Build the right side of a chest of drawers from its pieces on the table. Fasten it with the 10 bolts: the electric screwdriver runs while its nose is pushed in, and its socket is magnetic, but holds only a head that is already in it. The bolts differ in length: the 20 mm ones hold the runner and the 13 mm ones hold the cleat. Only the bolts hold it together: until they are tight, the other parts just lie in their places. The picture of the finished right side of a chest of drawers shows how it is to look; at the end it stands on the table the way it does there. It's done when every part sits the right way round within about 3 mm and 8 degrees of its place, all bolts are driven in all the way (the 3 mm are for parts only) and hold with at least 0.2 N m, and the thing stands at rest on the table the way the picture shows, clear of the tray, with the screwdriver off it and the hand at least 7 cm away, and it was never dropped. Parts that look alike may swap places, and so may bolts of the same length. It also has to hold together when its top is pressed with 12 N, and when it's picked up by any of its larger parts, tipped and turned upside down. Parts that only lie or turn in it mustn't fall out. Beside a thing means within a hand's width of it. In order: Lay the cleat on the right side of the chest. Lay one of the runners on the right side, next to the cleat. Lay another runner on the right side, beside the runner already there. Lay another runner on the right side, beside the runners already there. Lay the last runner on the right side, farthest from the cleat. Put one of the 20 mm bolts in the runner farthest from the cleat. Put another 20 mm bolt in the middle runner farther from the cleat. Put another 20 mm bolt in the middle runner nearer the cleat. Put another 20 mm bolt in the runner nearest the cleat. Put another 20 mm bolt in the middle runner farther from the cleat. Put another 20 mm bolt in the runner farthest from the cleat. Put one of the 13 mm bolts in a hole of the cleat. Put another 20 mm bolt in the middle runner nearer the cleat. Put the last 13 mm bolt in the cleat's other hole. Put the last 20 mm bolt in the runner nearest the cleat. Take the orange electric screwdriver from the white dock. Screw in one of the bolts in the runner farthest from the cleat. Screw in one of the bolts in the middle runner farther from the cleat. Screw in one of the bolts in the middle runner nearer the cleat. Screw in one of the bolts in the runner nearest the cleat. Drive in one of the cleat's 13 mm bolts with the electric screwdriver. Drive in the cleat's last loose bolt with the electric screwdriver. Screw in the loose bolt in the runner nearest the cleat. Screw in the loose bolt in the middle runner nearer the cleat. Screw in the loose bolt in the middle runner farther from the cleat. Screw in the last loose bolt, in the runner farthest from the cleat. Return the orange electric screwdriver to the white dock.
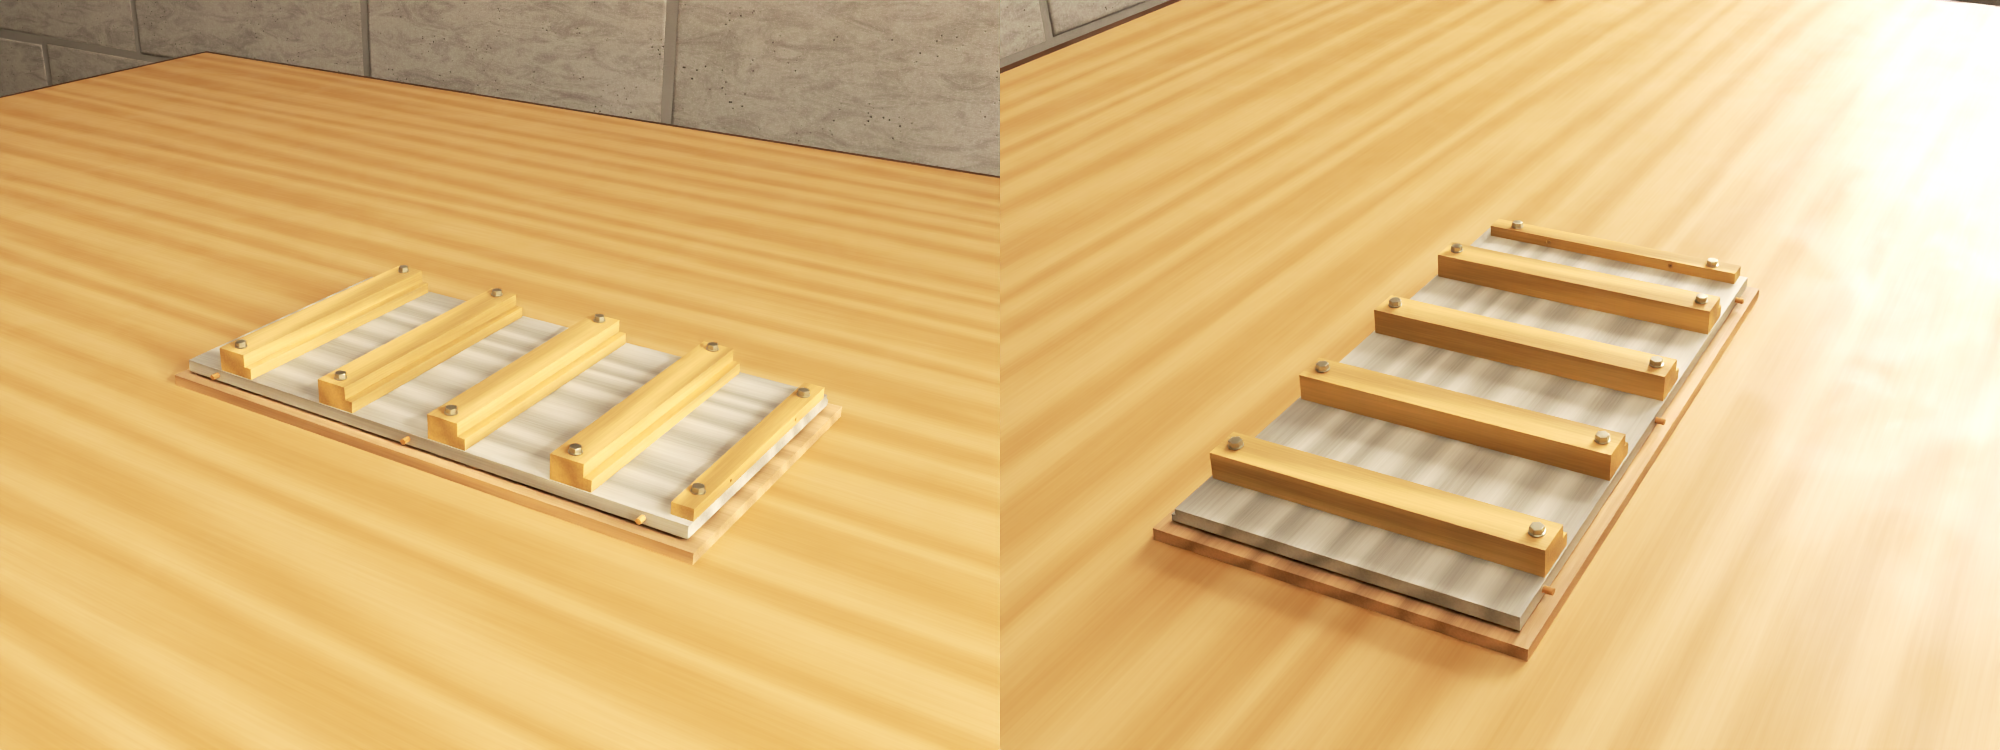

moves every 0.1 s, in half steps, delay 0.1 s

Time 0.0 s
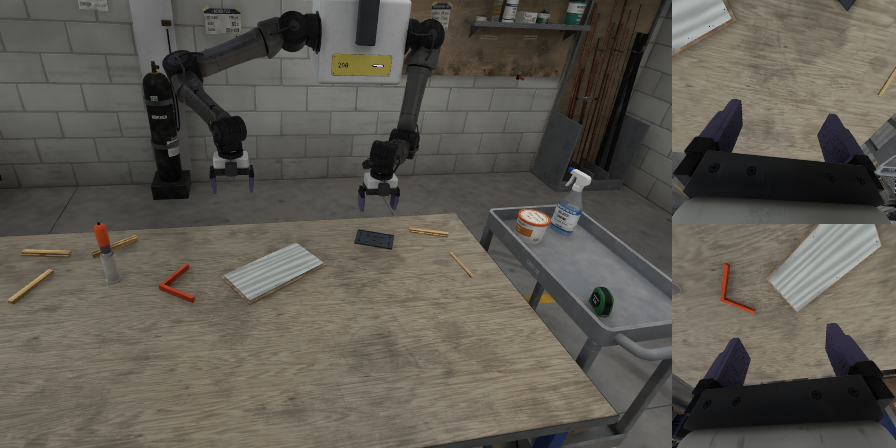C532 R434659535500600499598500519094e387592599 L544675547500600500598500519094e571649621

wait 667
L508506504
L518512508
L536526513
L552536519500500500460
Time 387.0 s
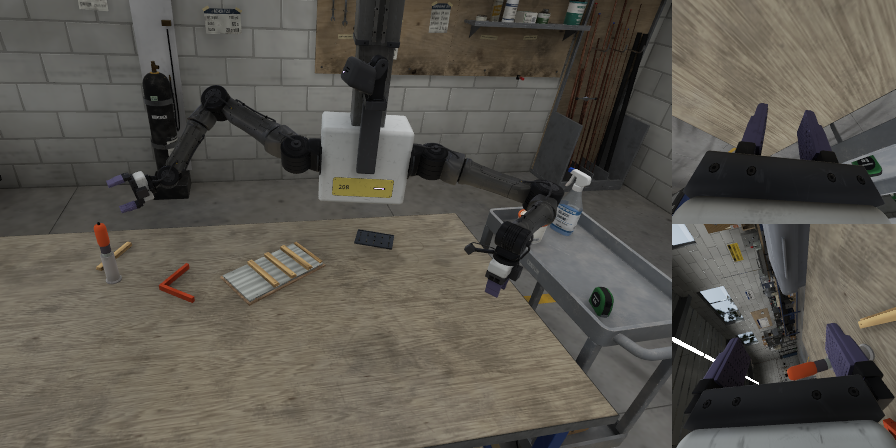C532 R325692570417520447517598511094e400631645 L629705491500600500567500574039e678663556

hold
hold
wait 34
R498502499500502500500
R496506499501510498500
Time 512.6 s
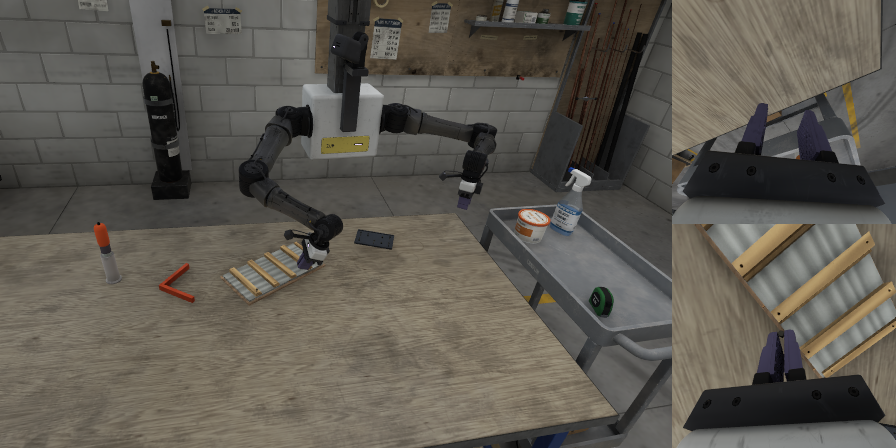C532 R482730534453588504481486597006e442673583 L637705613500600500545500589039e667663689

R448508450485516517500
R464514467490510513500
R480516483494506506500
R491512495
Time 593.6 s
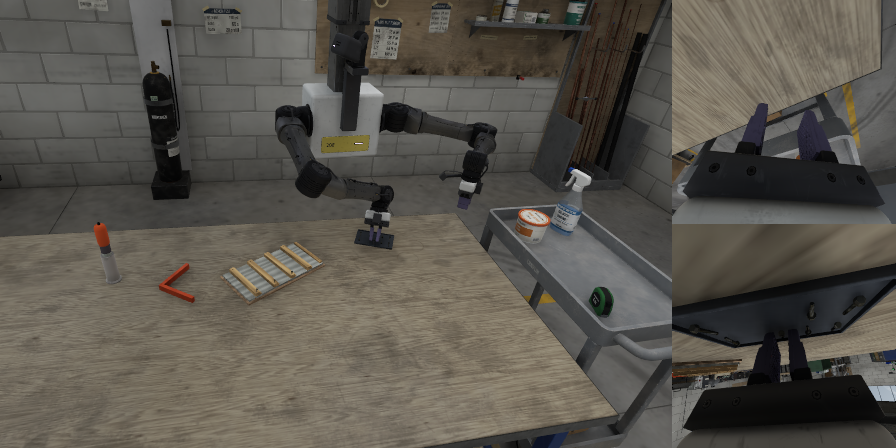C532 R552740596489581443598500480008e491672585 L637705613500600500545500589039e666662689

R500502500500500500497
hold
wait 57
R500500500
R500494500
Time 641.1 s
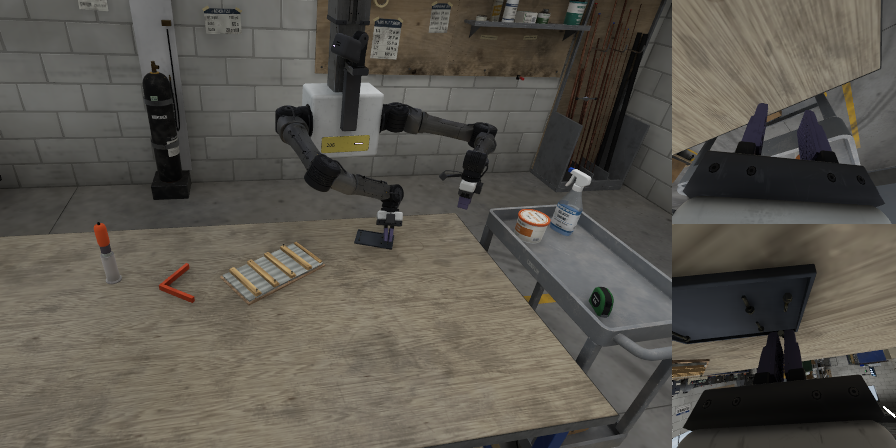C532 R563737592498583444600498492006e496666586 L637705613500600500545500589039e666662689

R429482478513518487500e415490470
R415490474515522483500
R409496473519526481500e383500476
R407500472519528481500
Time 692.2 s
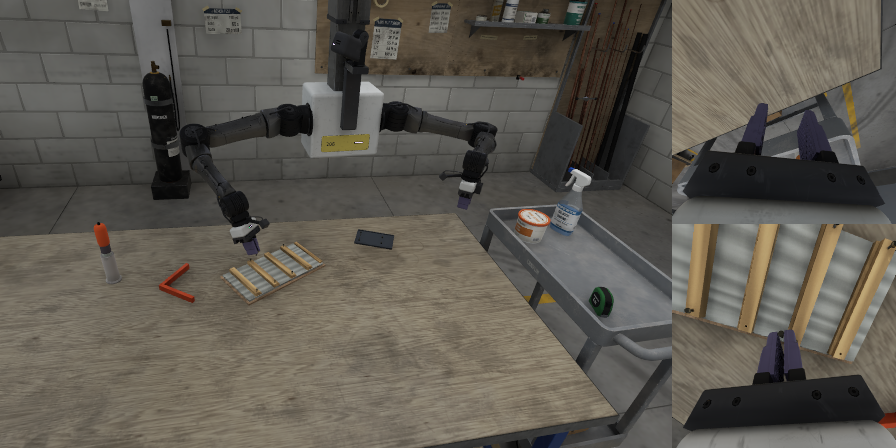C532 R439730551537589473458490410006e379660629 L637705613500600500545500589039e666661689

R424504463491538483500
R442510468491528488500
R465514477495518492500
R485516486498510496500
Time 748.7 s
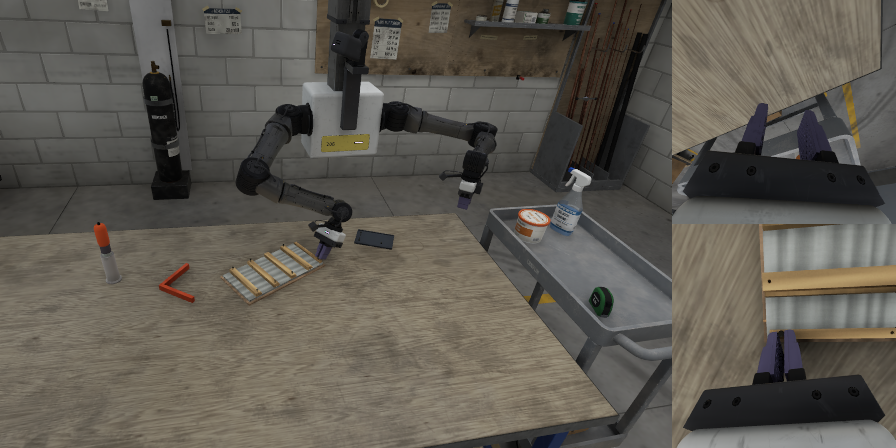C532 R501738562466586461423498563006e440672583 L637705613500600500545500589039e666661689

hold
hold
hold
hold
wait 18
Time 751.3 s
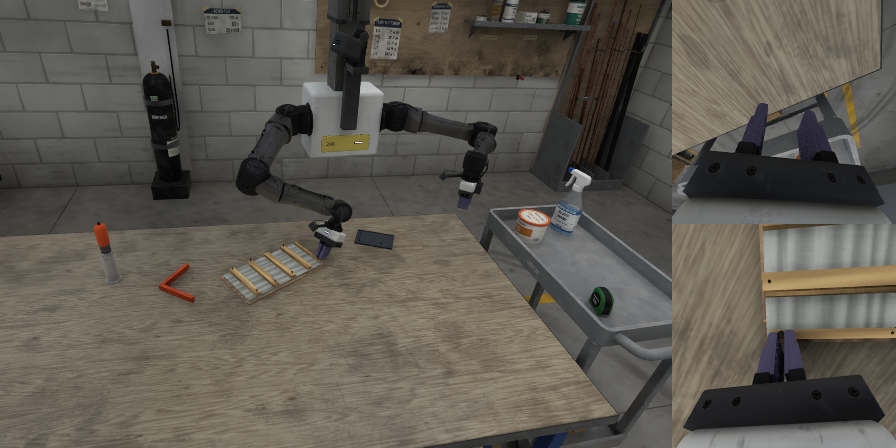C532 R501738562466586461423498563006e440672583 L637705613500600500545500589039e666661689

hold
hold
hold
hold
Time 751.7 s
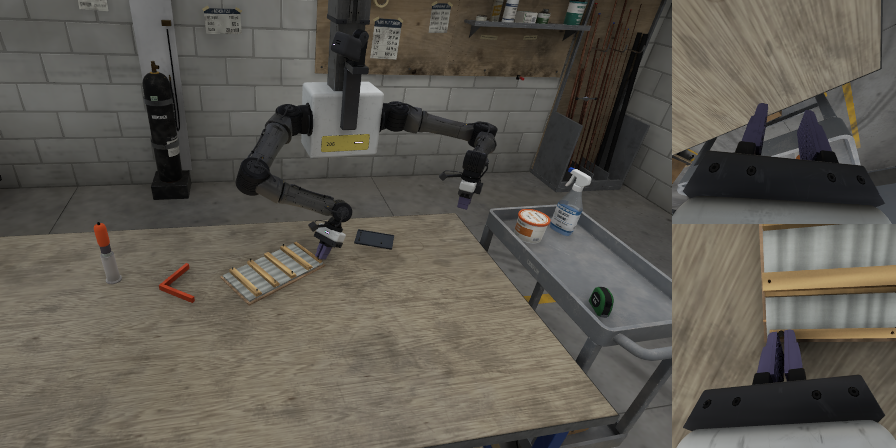C532 R501738562466586461423498563006e440672583 L637705613500600500545500589039e666661689

hold
hold
hold
hold
hold
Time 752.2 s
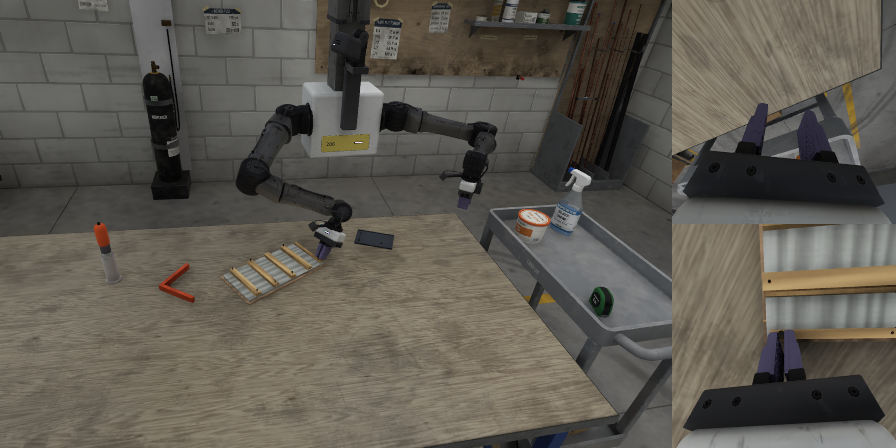C532 R501738562466586461423498563006e440672583 L637705613500600500545500589039e666661689

hold
hold
hold
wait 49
R500500500499500502500
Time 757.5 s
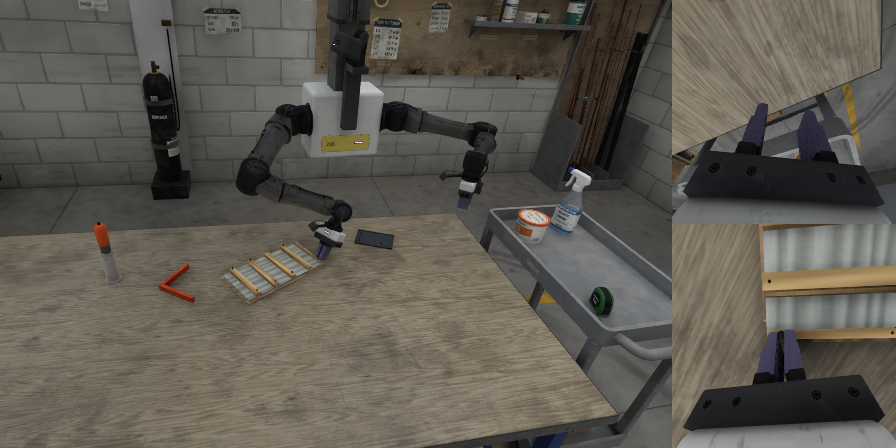C532 R501738562466586461423498563006e440672583 L637705613500600500545500589039e666661689

R500502500498500503500
R500502500493500508500
R499502502489500510500
R499502502487500511500
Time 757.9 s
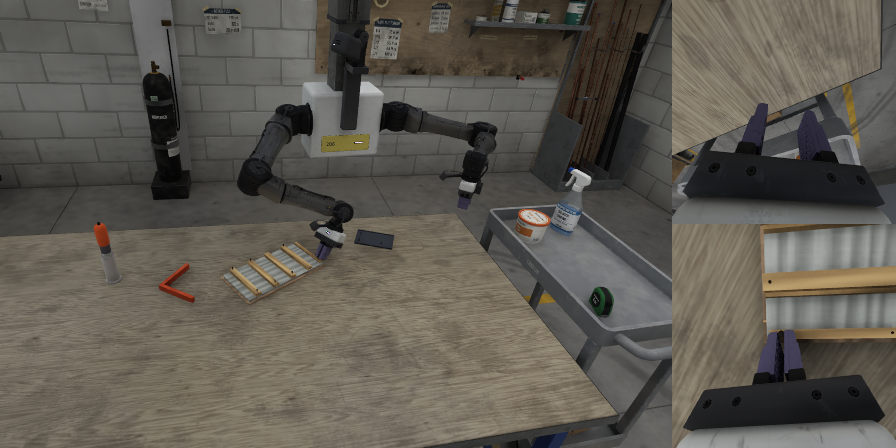C532 R501739562462582457423497563006e442672583 L637705613500600500545500589039e666661689

R500504500487500511500
R500504500492500509500
hold
R499500502499500502500
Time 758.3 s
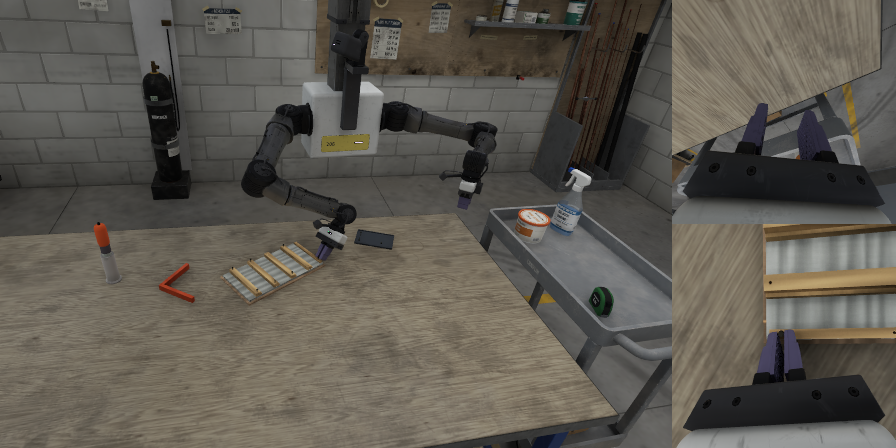C532 R501739562457577452423497564006e445673582 L637705613500600500545500589039e666661689

R499500502498500499506
hold
R500500500500500500500
hold
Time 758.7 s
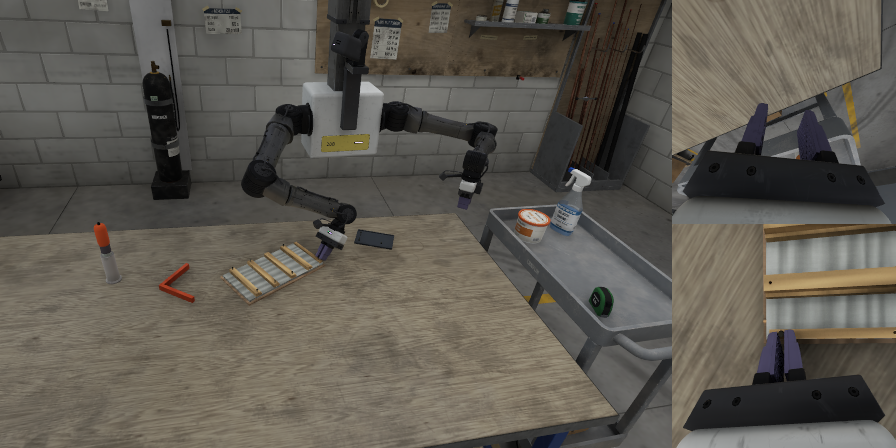C532 R501739563458577452423497564012e445673582 L637705613500600500545500589039e666661689

hold
hold
R500498500
R502492501
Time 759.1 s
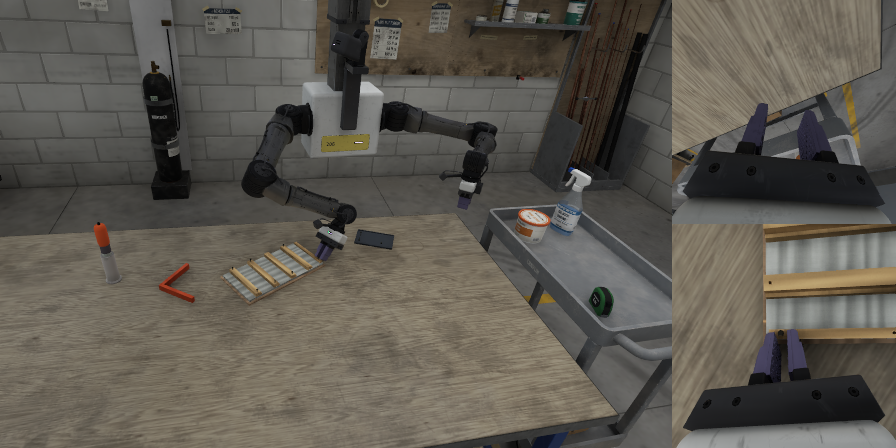C532 R501739563457577452423497564012e445673582 L637705613500600500545500589039e666661689

R504484505504498498505
R515478514515494495500
R526478527527490490500
R544482543540482484500
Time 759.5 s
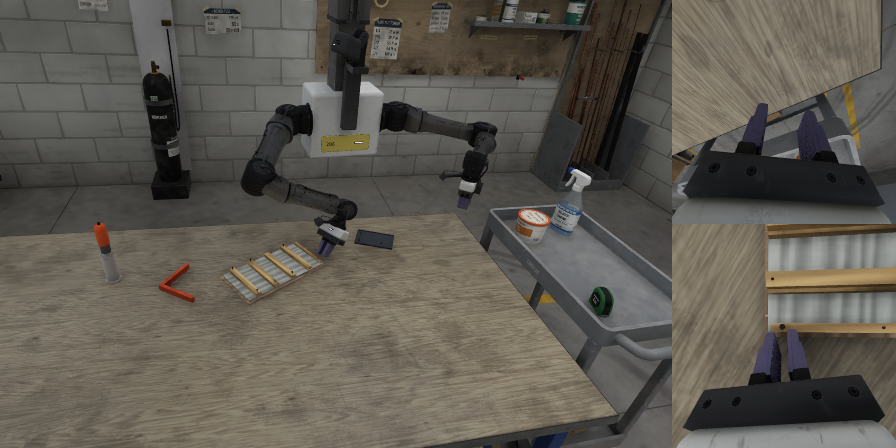C532 R504735566462583458420494560017e444671582 L637705613500600500545500589039e666661689

R558490559552476480492
R566494568561472476500
R569496575567470475500
R571496576568470473500
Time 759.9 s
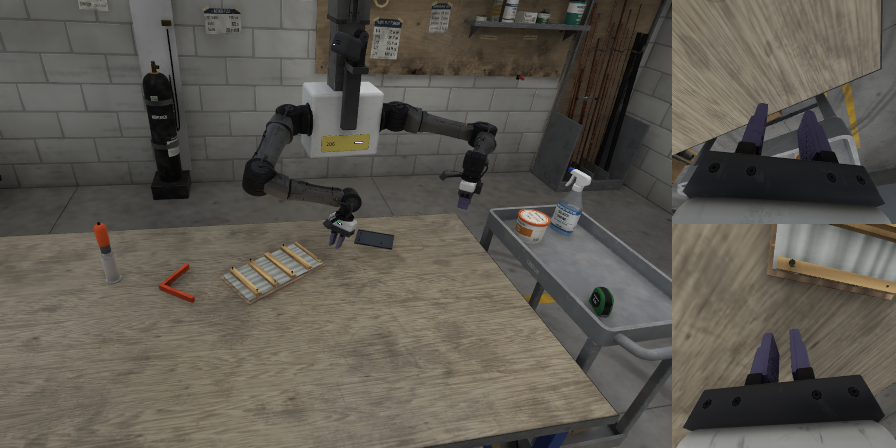C532 R518733579482598492409487538017e445672582 L637705613500600500545500589039e666661689

R571494576568472473500
R570492577568472473500
R568492574565472474500
R558498563556474478500e540540508
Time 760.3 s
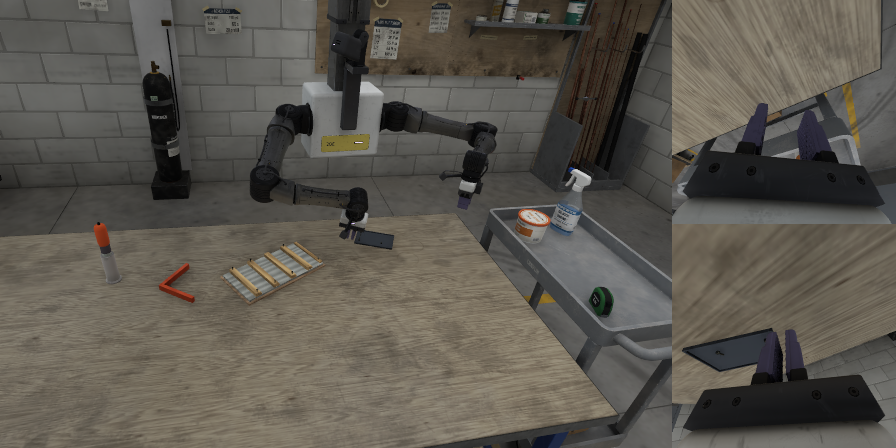C532 R532732595498593537401493513008e452680584 L637705613500600500545500589039e666661689

R545504549545480483500
R528506531531488488500
R513508517
R503508507504498498500
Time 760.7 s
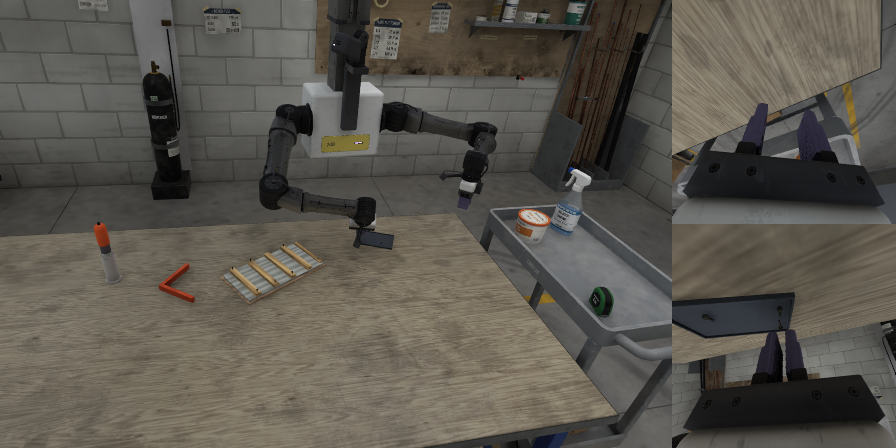C532 R539733603501582557400500502008e458686585 L637705613500600500545500589039e666662689

hold
hold
hold
R500500500
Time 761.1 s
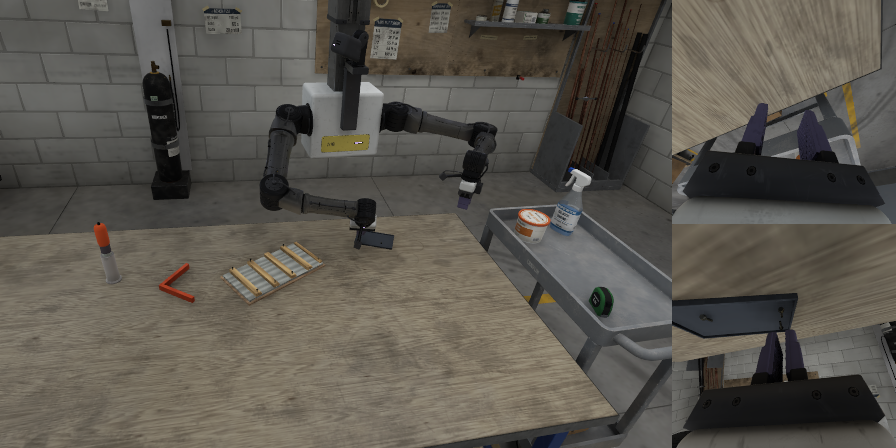C532 R539733603501582558400500501008e458687585 L637705613500600500545500589039e666662689

hold
hold
hold
hold
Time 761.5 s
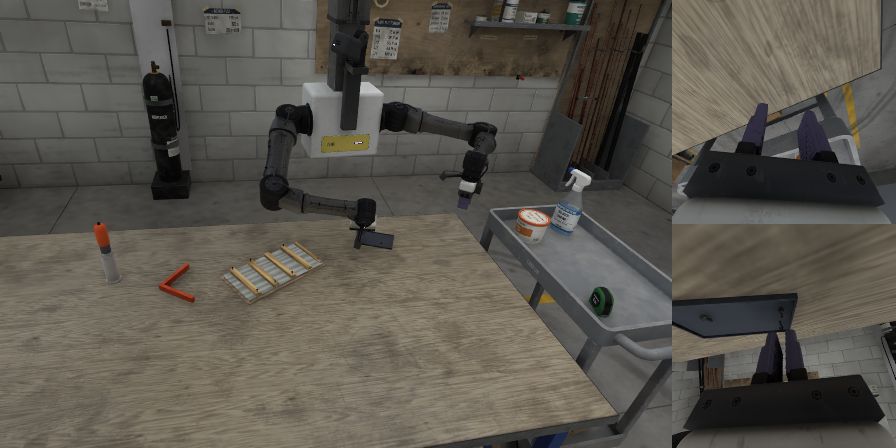C532 R539733603501582558400500501008e458687585 L637705613500600500545500589039e666662689

hold
hold
hold
hold
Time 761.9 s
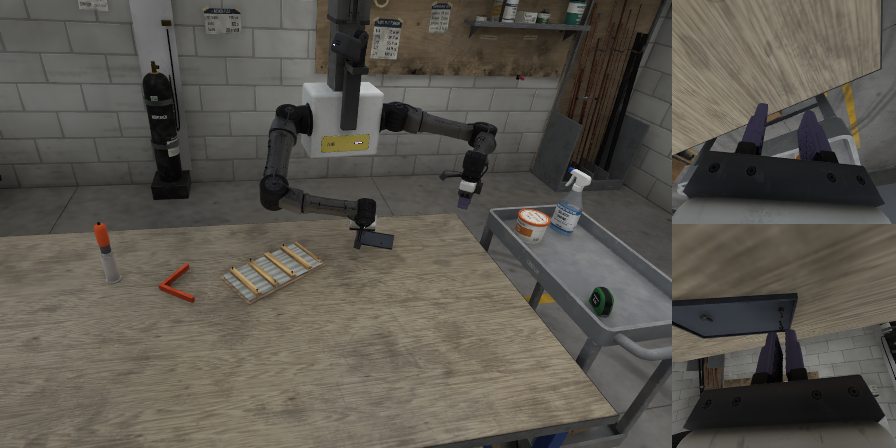C532 R539733603501582557400500501008e458687585 L637705613500600500545500589039e666662689

hold
hold
hold
hold
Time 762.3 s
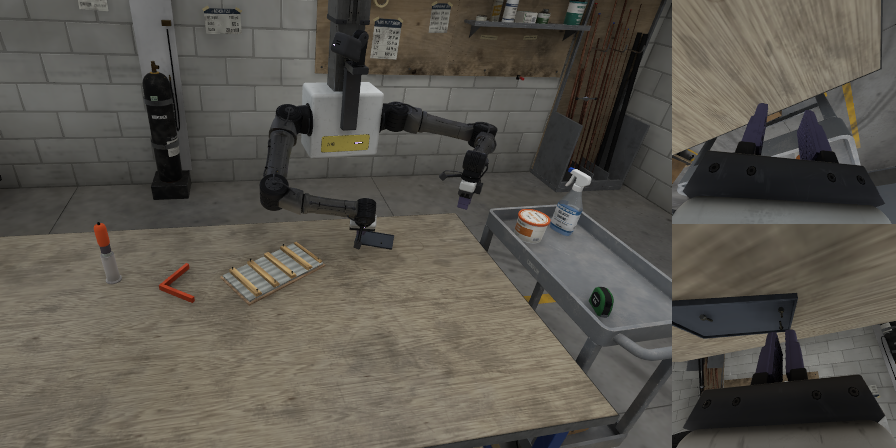C532 R539733603501582557400500501008e458687585 L637705613500600500545500589039e666662689

hold
hold
hold
hold
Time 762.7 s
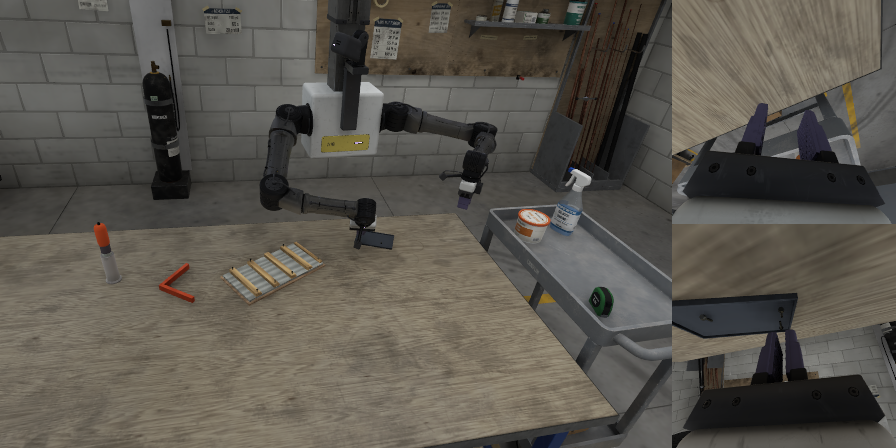C532 R539733603501582557400500501008e458687585 L637705613500600500545500589039e666662689

hold
hold
hold
hold
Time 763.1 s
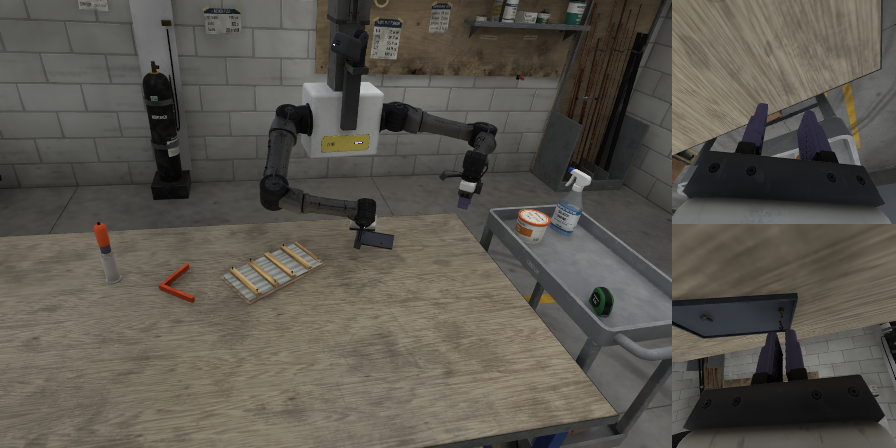C532 R539733603501582557400500501008e458687585 L637705613500600500545500589039e666662689

hold
hold
hold
hold
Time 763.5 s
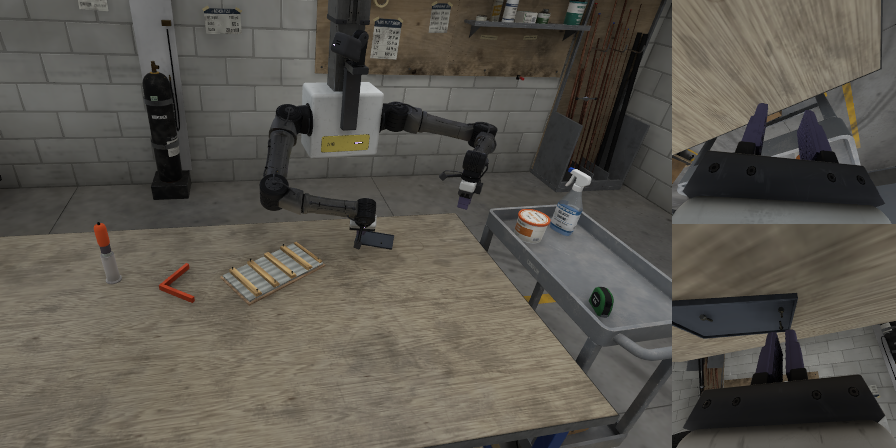C532 R539733603501582557400500501008e458687585 L637705613500600500545500589039e666662689

hold
hold
hold
hold
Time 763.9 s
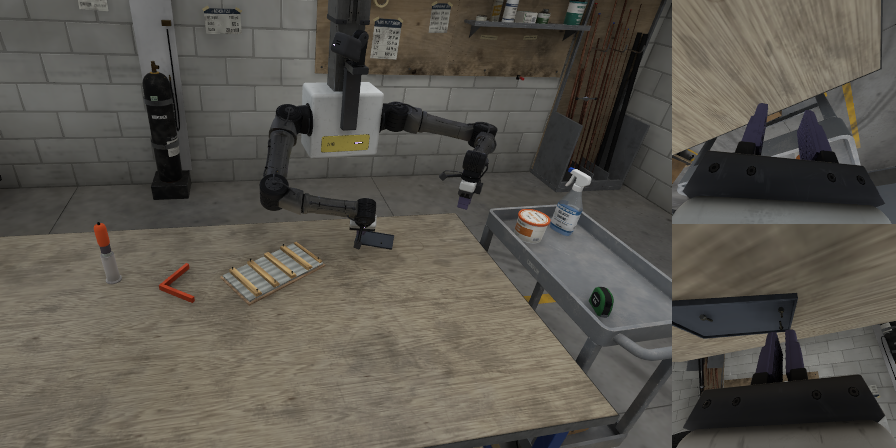C532 R539733603501582557400500501008e458687585 L637705613500600500545500589039e666662689

hold
hold
hold
hold
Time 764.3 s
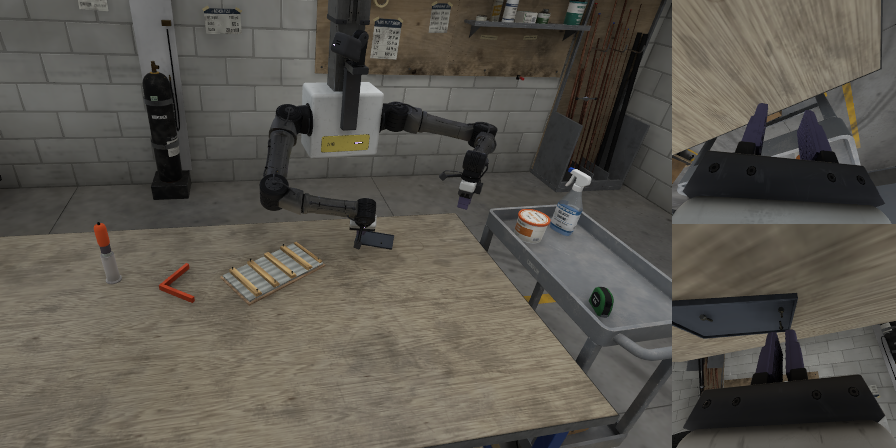C532 R539733603501582557400500501008e458687585 L637705613500600500545500589039e666662689

hold
hold
hold
hold
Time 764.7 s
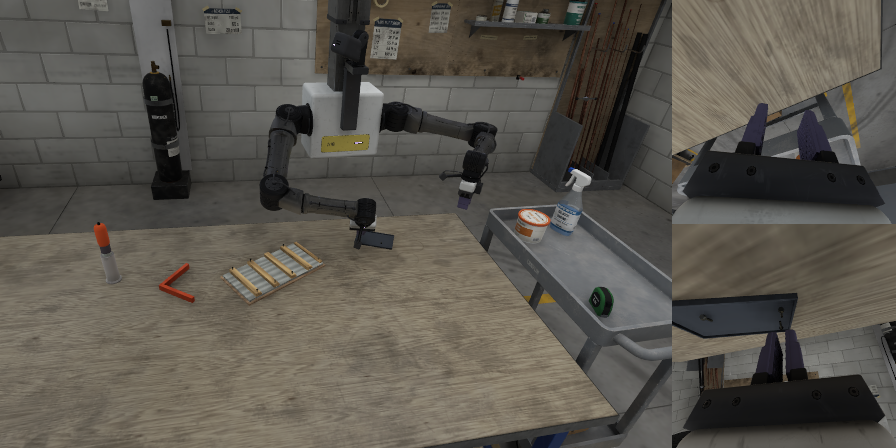C532 R539733603501582557400500501008e458687585 L637705613500600500545500589039e666662689

hold
hold
hold
hold
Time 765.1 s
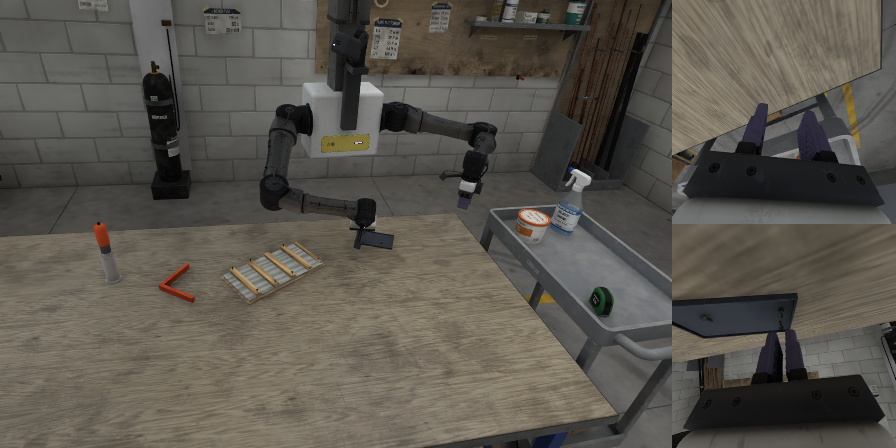C532 R539733603501582557400500501008e458687585 L637705613500600500545500589039e666662689

hold
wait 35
R500502500
R500508500
R497516501
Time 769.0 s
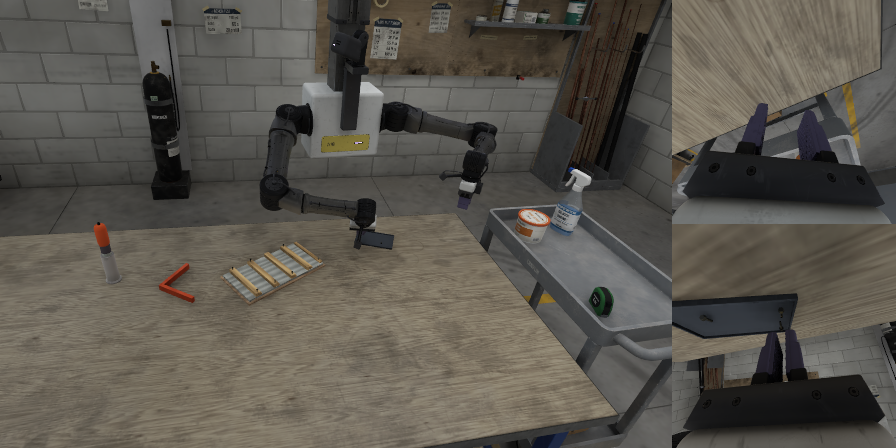C532 R539734603501582557400500501008e458687585 L637705613500600500545500589039e666662689

R497522501500498500500
R497522501
R500516500
R500510500
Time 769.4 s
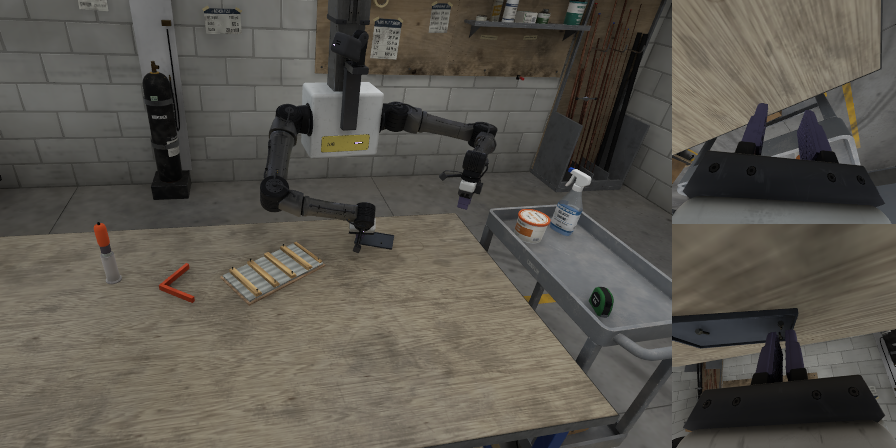C532 R539738603500582558400500500008e458689586 L637705613500600500545500589039e666662689

R500508500
R502506501
hold
R503500499
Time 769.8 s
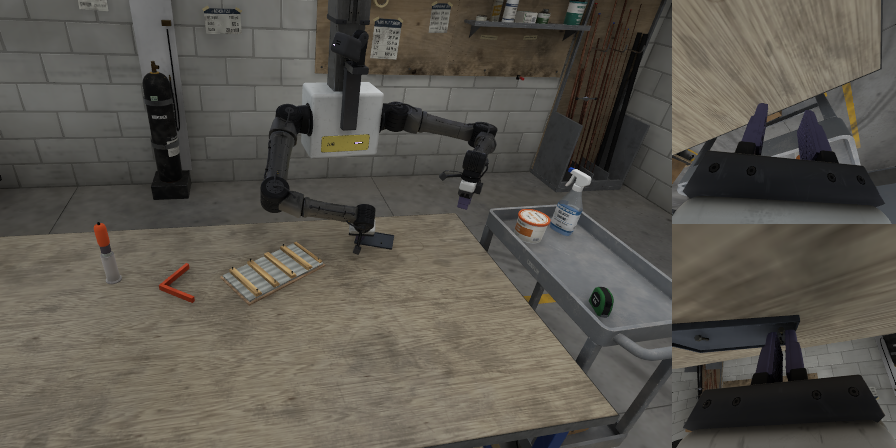C532 R539740603501582558400500500008e458690586 L637705613500600500545500589039e666662689

R503500499
hold
R500502500
R498504499
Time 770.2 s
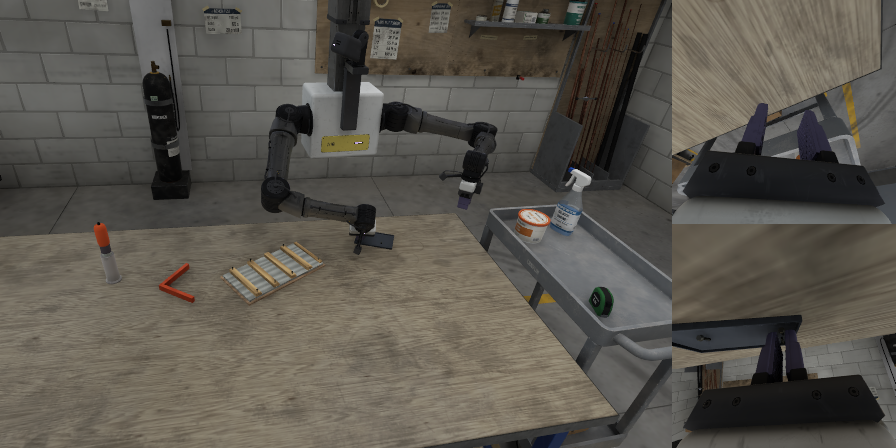C532 R539740603501582557400500500008e459690587 L637705613500600500545500589039e666662689

R498506499
R500506500
hold
R501502503500500500497
hold
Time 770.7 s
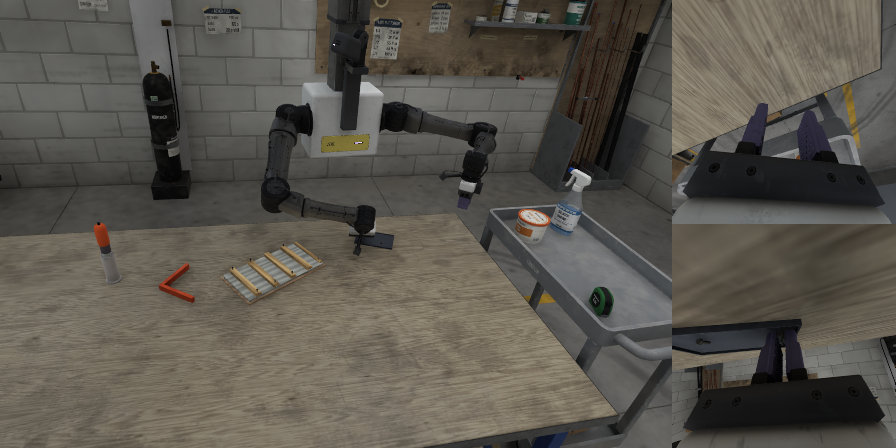C532 R539740603500582557400500500008e459690587 L637705613500600500545500589039e666662689

hold
hold
hold
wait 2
R500502500500498500497
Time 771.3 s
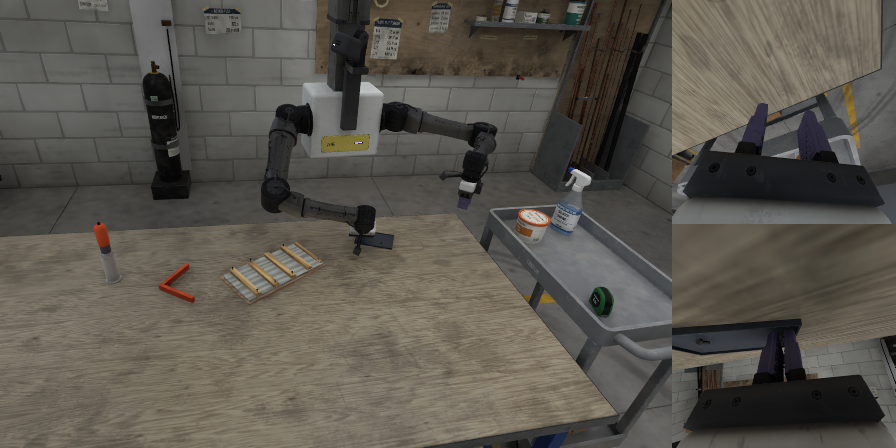C532 R539740603500582557400500500006e459690587 L637705613500600500545500589039e666662689

hold
hold
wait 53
R500498500
R500492500501502498500
